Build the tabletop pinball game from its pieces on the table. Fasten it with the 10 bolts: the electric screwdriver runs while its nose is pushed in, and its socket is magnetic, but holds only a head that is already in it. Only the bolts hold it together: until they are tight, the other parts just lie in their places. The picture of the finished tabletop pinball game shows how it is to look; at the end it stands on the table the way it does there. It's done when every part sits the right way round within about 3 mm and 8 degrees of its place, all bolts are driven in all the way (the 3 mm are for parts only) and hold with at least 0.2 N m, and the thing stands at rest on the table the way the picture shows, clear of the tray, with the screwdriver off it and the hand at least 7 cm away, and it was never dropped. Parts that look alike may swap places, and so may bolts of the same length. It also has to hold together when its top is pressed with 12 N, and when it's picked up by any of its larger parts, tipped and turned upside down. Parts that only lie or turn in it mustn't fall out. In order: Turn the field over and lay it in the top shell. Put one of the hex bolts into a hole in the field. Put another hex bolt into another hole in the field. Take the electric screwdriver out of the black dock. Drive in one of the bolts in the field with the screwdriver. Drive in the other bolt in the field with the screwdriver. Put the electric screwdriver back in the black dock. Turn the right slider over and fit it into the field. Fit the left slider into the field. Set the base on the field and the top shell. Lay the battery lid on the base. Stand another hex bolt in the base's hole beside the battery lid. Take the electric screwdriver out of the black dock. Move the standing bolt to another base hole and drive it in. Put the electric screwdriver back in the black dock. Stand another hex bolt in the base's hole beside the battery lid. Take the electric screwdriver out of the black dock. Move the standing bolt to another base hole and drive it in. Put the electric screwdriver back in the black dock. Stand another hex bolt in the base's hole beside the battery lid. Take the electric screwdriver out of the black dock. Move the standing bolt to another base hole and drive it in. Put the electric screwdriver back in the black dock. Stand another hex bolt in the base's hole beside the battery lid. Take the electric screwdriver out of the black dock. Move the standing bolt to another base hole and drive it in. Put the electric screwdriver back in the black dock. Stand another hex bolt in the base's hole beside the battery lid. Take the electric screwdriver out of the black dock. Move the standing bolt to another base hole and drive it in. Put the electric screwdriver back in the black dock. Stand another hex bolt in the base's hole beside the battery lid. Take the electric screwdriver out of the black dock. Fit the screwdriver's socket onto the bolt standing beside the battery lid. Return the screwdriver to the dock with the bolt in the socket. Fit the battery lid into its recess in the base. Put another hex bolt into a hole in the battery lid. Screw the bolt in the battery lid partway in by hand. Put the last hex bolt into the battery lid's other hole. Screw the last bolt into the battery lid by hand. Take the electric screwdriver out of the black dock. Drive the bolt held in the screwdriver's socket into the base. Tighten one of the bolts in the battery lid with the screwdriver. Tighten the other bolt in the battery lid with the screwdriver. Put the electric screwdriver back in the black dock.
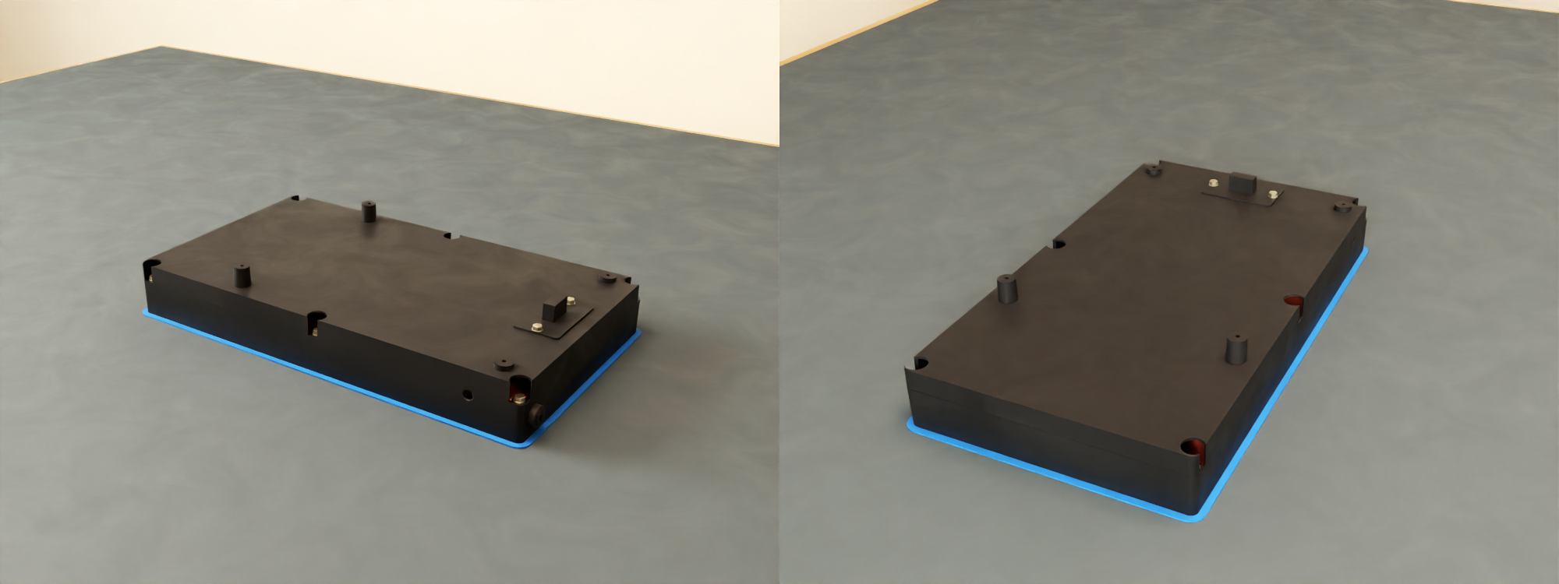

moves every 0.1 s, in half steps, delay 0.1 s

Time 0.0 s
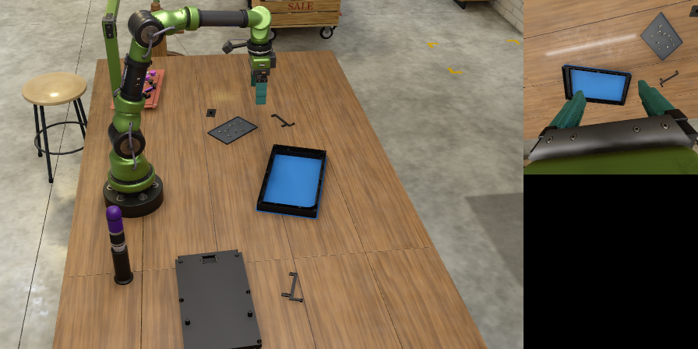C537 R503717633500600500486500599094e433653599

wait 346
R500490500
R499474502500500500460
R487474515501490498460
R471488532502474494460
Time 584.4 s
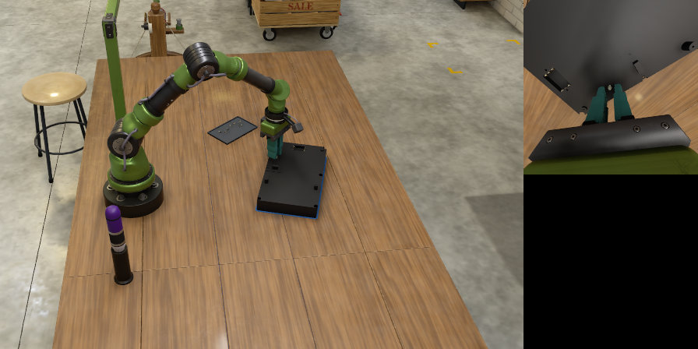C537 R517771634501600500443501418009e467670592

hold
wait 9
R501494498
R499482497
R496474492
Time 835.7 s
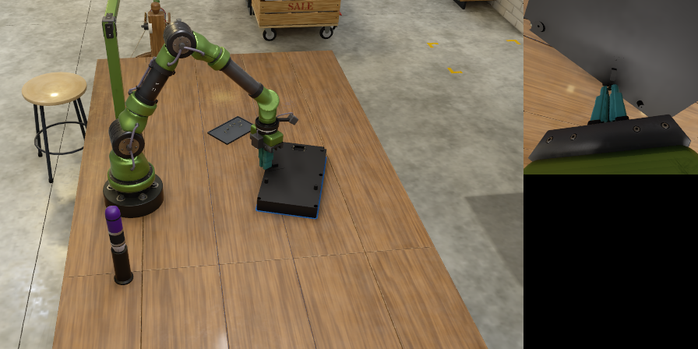C537 R510770618500600501564501424006e453661604

R497508501
hold
R500504500
hold
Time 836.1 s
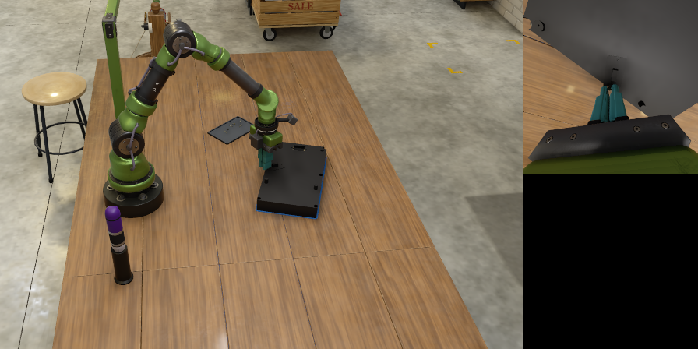C537 R509770618500600501564500424006e453661604

hold
hold
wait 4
R500502500
R500498500
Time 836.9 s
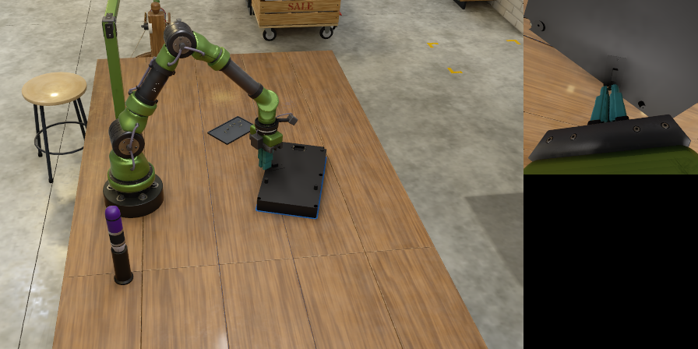C537 R509770618500600501564501424006e453661604

R500496500
R501496496
R501500496
R501506498
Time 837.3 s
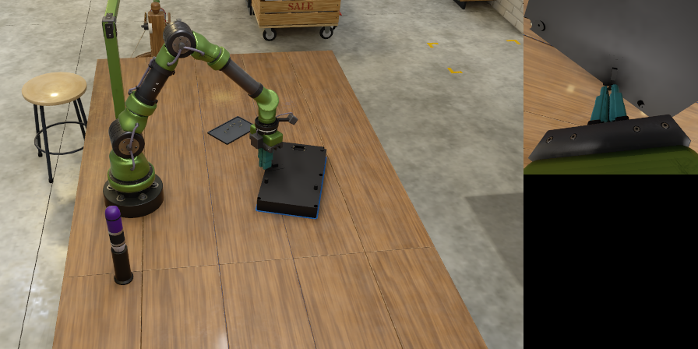C537 R509770618500600501565500424006e452661604

R500508500e506502496
R500504500
hold
hold
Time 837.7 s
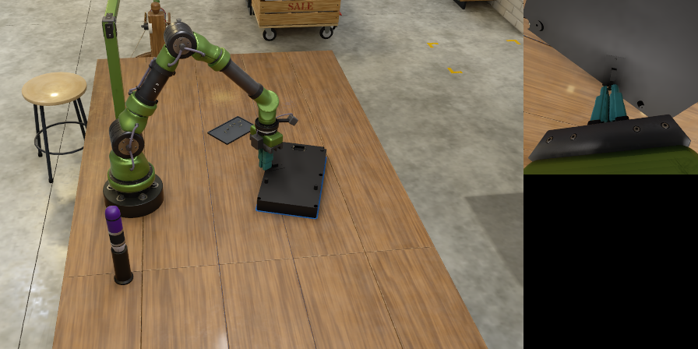C537 R510770618500600501564501423006e453661603

hold
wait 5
R500500500
R500496500
R501490498
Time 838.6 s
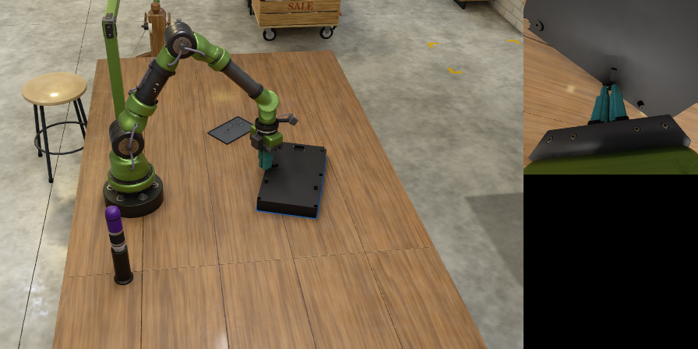C537 R509770618500600501564501423006e453661603

R501484498
R508480488
R518482476
R523486468
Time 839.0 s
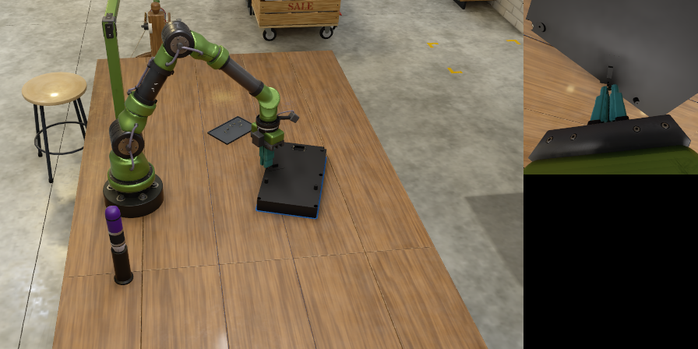C537 R511767616500600501564500424006e452661602

R524488464
R521494467
R518502470
R512508481
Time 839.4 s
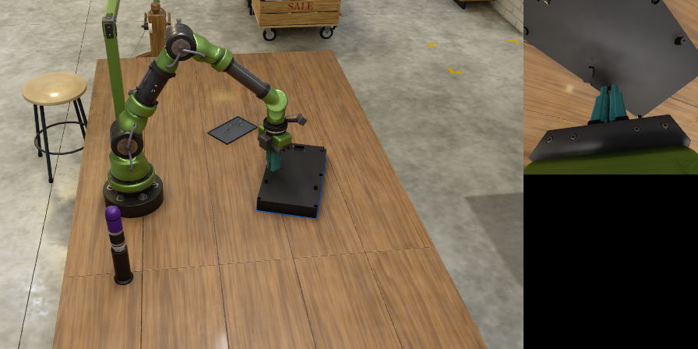C537 R516765609500600501565501424006e453661600

R505514491
R501512498
R500506500
hold
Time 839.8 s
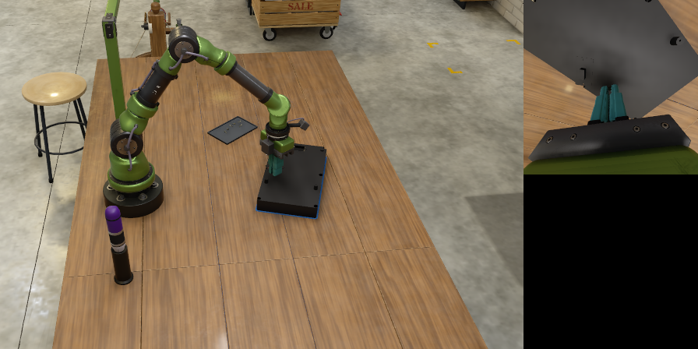C537 R517767607500600501564501424006e455662599

hold
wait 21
R500496500
R499484502
R496478505
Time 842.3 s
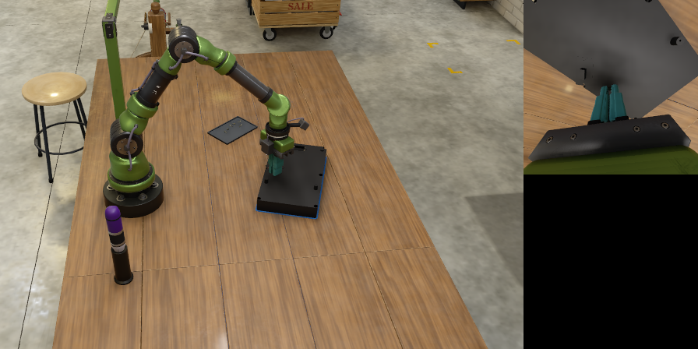C537 R517767607500600501564501424006e455662599

R488488519
R481502534
R479508539
R478510537
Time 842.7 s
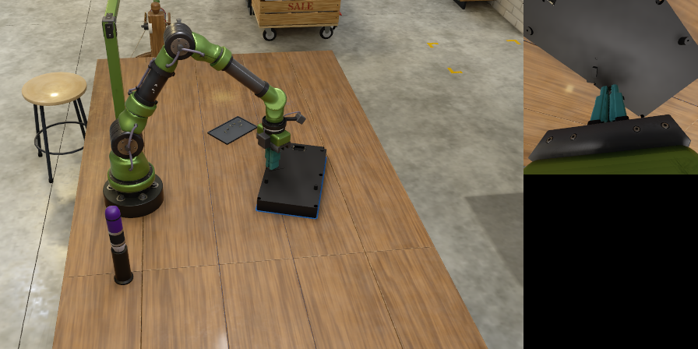C537 R514765612500600500565500424006e453661600

R479512531
R484516524
R494518513
R499518502
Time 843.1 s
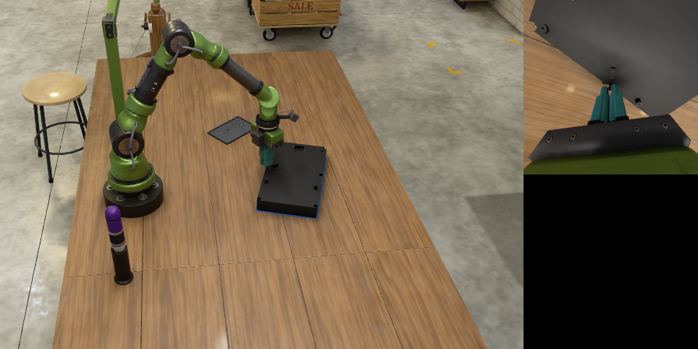C537 R510768618500600501564500424006e452661603

R501514498
R501510498
hold
R500502500
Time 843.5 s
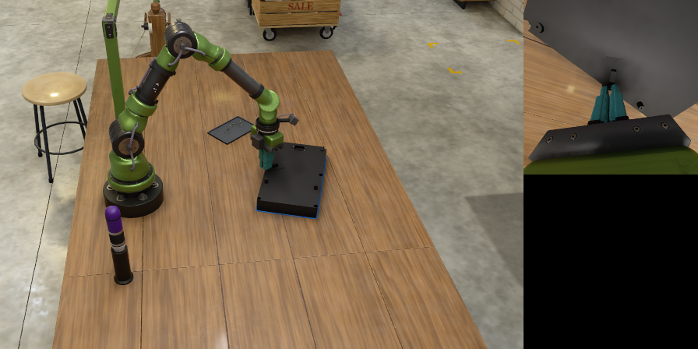C537 R510770618500600501564501424006e453662603

hold
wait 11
R498502499
R499502497
hold
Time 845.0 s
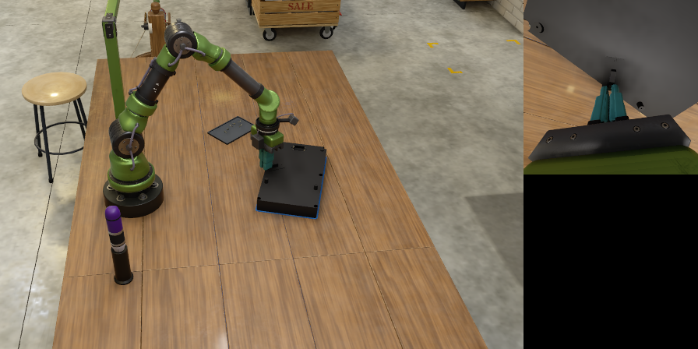C537 R510770618500600501564500424006e453662603

R501502498
hold
R502502501
R500502500
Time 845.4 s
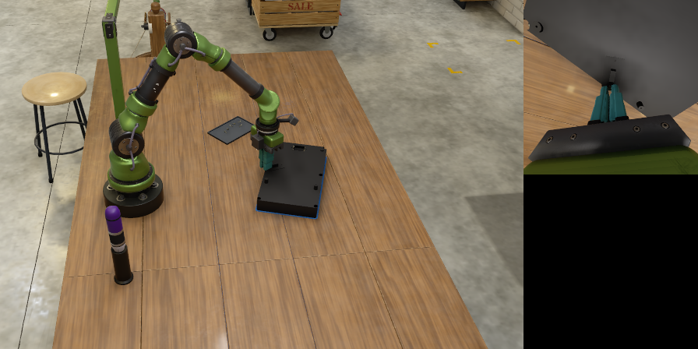C537 R510770618500600501565501424006e453662603

R500502500
hold
hold
hold
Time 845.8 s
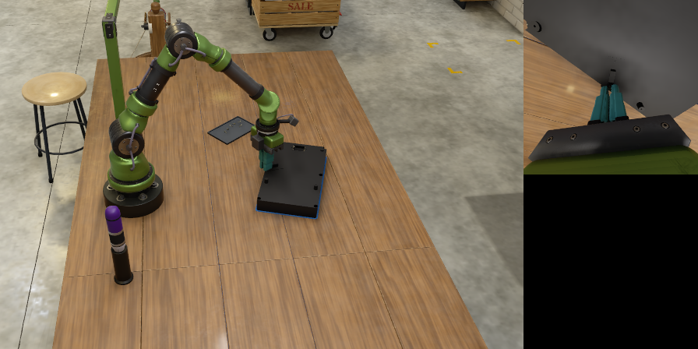C537 R510771618500600501564501424006e454662604

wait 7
R498502499
hold
R500504500
hold
hold
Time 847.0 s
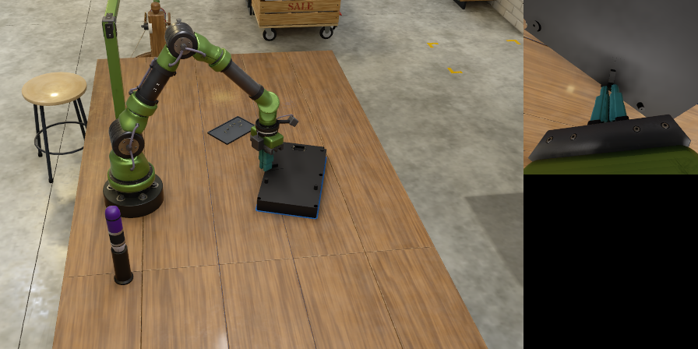C537 R510771618500600501565501424006e454662604

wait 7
R500500500500500500514
R500500500500500500507
hold
hold
hold
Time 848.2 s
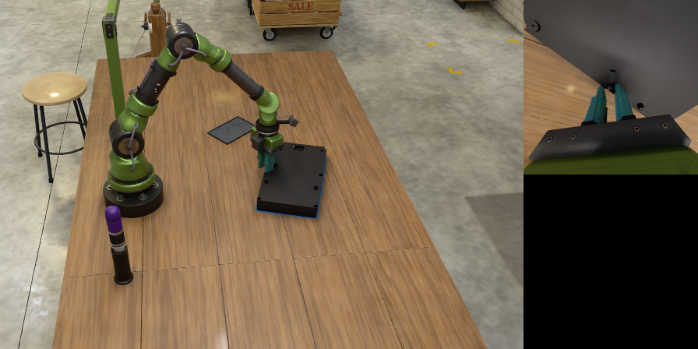C537 R510772618500600501564501424020e454662604

hold
hold
hold
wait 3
R500496500
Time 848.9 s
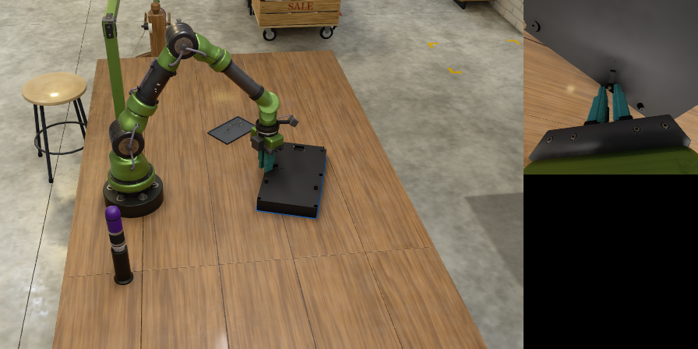C537 R510772618500600501564501424013e454662604

R500492500500500500505
R500488500
R499484502
R500482500
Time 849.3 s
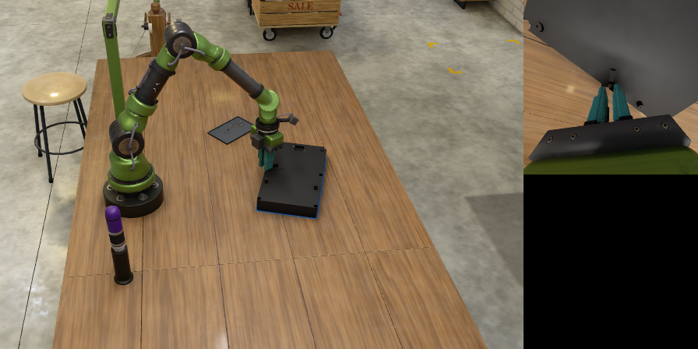C537 R510770618500600501564501424013e453661603

R502482501
R502486501
hold
hold
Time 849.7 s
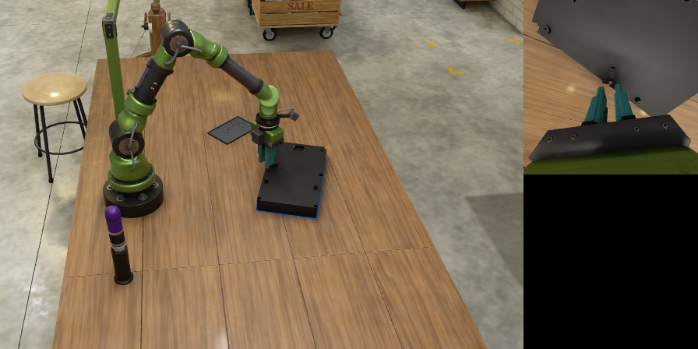C537 R510766618500600501564501424018e451660603

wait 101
R501498498500502500540
R498490493500502500540
R495476488498502499540
R490462474497506501540
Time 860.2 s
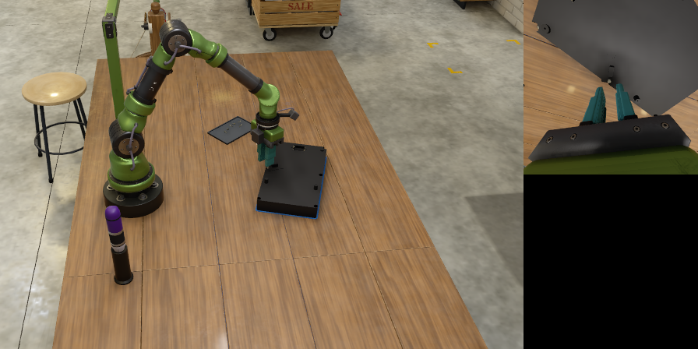C537 R510765617500600500564500423029e450660603

R484450459499510502536
R477438446499512502500
R472428438499514504500
R472428432497518503500
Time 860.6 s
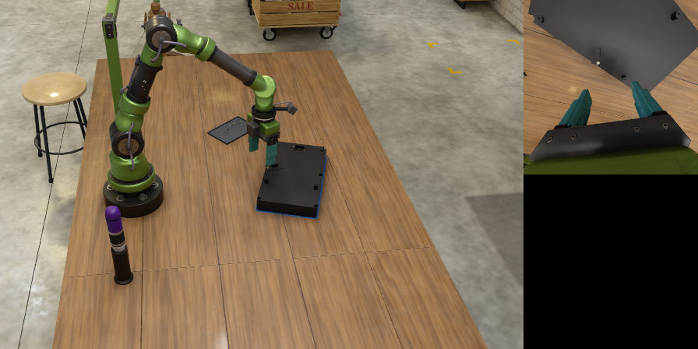C537 R506753607499600500558500418073e442656599

R472430424496520505500
R472438417498522506500
R475446410498524506500
R475458403496526507500
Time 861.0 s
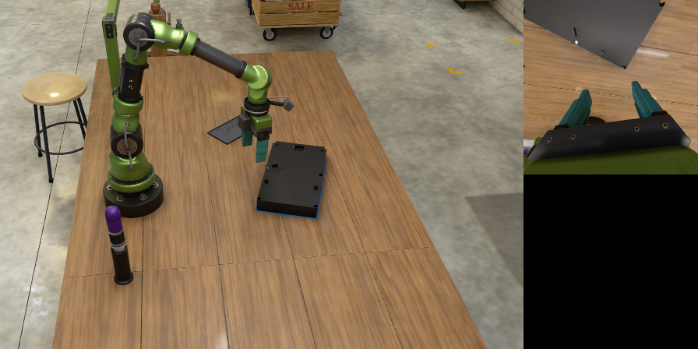C537 R500738590496600499544500410073e431652593

R474470399496528507500
R470482398498530508500
R464492396498530508500
R461498399498530508500
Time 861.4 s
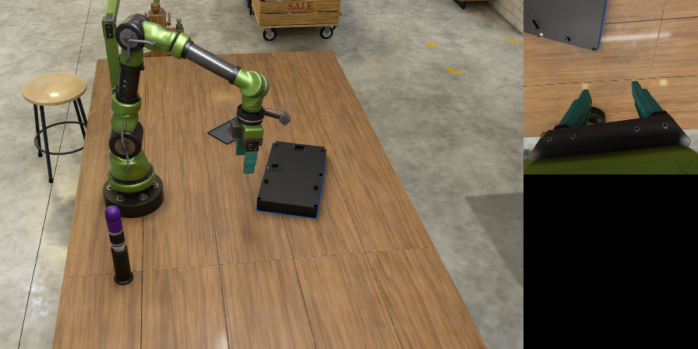C537 R494732568490600498523500403073e428651590

R460500403498530506500
R452502407500530506500
R444504408499530508500
R435502414499530508500
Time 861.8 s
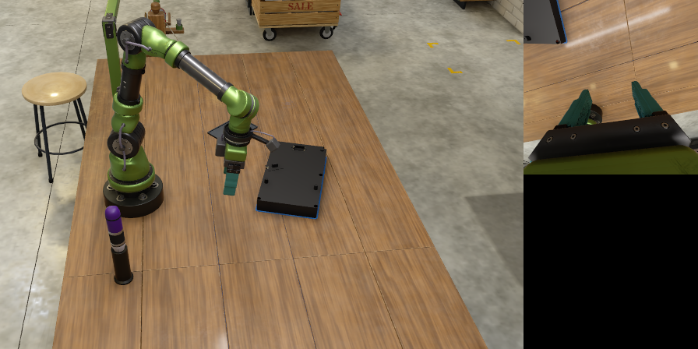C537 R484732546485599501500501400073e430652587

R429498420500530506500
R424498423500530506500
R423498427500530506500
R419496434500530506500
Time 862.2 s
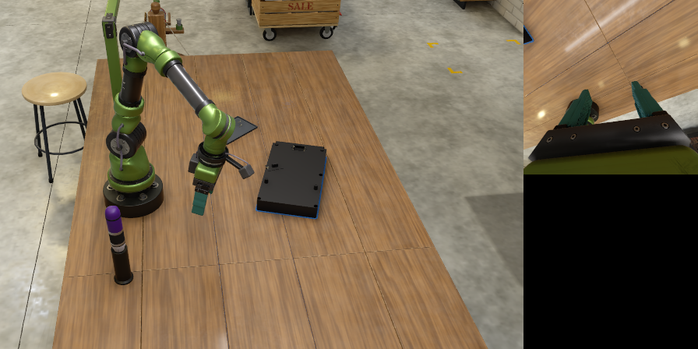C537 R468732528481598505477501403073e432653583

R413490438502530507500
R410484446502528507500
R410480452502528507500
R417480458502526507500e495504475
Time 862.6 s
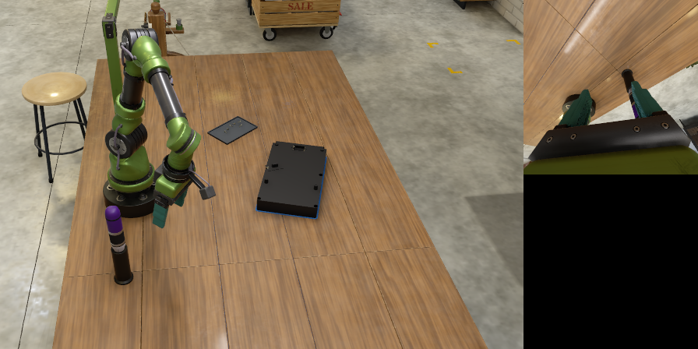C537 R449729515478597511456501410073e433653579

R427484466503522505500
R439488474501518504500
R450492480501514503500
R466500489501508503500
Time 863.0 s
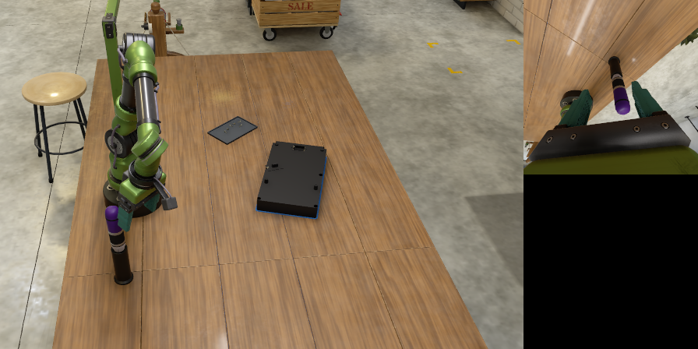C537 R434726508477596516442500419073e432654574

R480508498
R491508501
hold
hold
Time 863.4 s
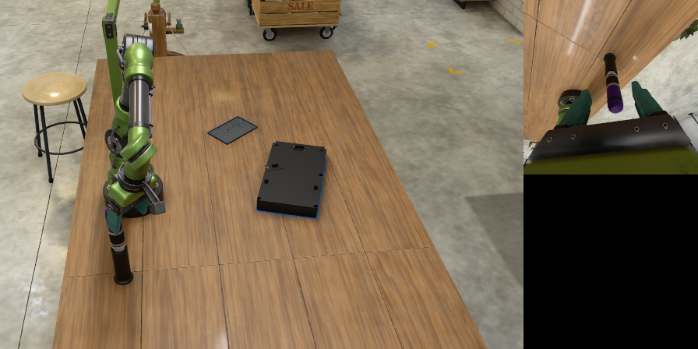C537 R430727507477596517440500420073e432655572

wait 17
R494506504500500500484
R483526513
R472546520
R465556524
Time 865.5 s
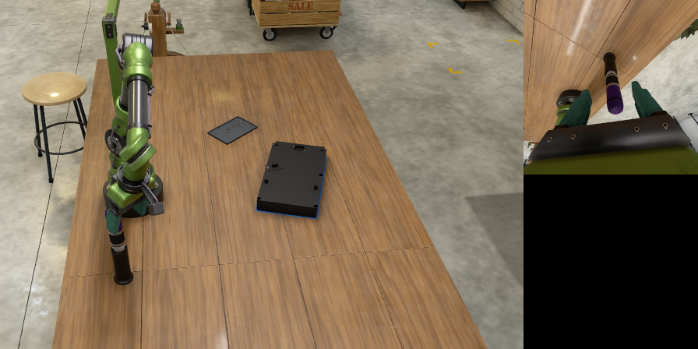C537 R428730509477596517440500420073e431654573

R465554524
R472542520
R481528513
R487518508
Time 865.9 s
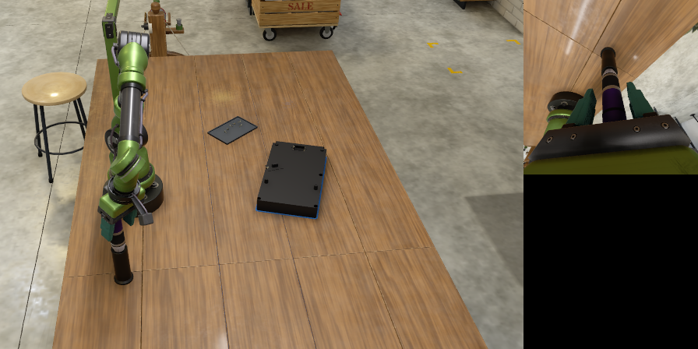C537 R421741514477596517440500420057e429654574

R492512506
R495506503
hold
hold
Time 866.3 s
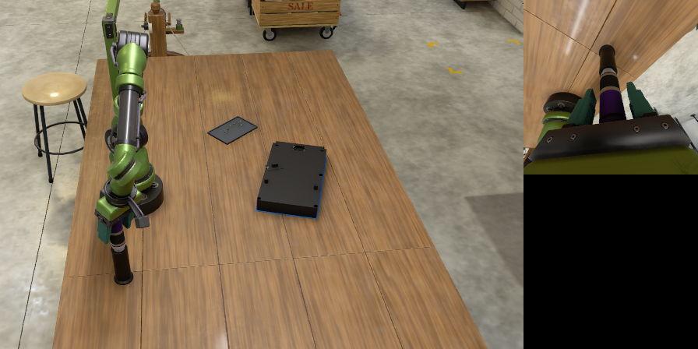C537 R419744515477596517440500420057e429653574

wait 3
R502500501500500500460
R502500501500500500460
R500500500500500500460
hold
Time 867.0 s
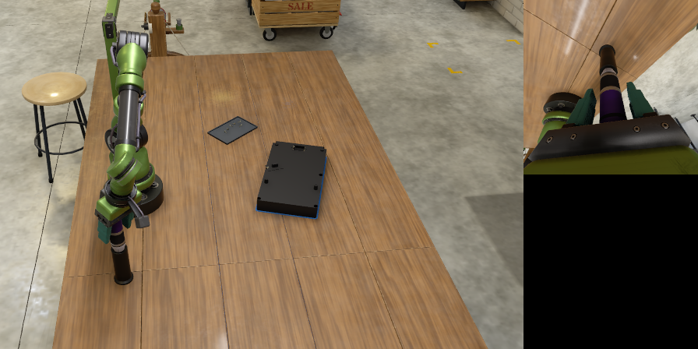C537 R419744515477596517440500420054e429653574

R500500500500500500460
R500500500500500500490
R500500500500500500490
R500500500500500500490
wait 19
R500490500
R497476501
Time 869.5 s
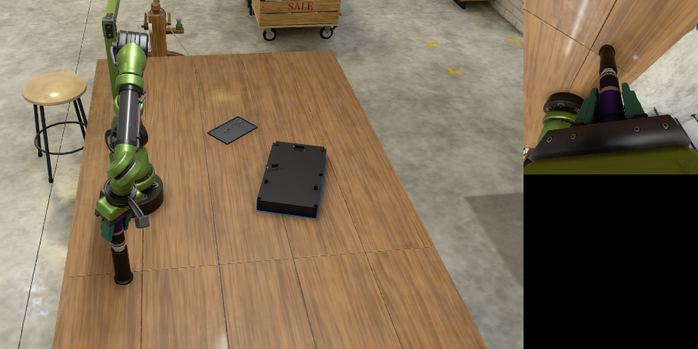C537 R419744515477596517440500420040e429653574

R498456499
R501434498
R503416499
R502404501
